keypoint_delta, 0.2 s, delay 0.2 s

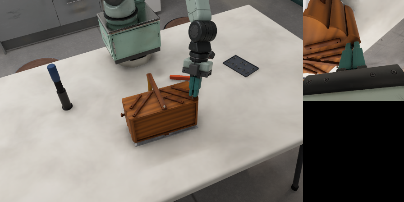R 100 742 778, -15 91 -39, 88 -6 -47, 6. Camera 920, -5 70 71, 100 8 0

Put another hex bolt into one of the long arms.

R500504501505500498494501503
